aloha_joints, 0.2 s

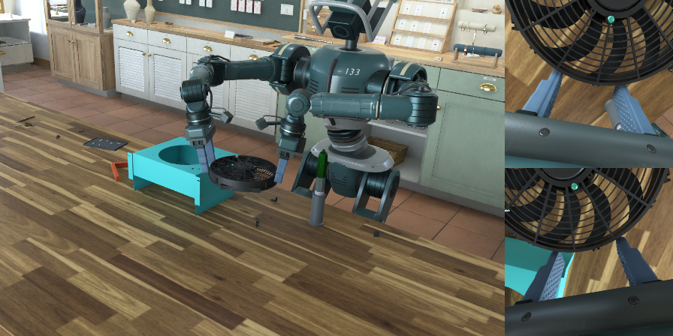R joints 93 21 -91 58 -76 90 -81, 579 -123 204, -10 18 -98, 89 46 0, 63. L joints 98 27 -96 95 -84 77 6, 484 55 198, 7 -16 -98, -88 -48 1, 62. Torso joints 365. Base. Camera 1632 788 770, -75 -54 -38, -60 80 5
[1.709, 0.480, -1.681, 1.656, -1.466, 1.336, 0.099, 0.56, 1.631, 0.371, -1.591, 1.005, -1.319, 1.574, -1.415, 0.58, 0.365, 0.000, 0.000, 0.000]

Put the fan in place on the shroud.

[1.703, 0.475, -1.663, 1.656, -1.485, 1.277, 0.121, 0.55, 1.615, 0.359, -1.570, 1.025, -1.275, 1.566, -1.411, 0.55, 0.365, 0.000, -0.009, 0.000]
